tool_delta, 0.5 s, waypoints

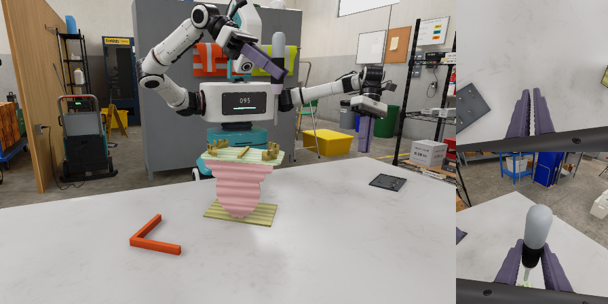R 129 4 740, 73 56 -39, -48 1 -88, 32. L 455 251 930, -16 92 -36, -89 -30 -35, 7. Base. Camera 409, 0 27 96, 100 0 0

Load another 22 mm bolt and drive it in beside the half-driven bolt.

R501500499500500500468 L480346570525481452501 B500500500
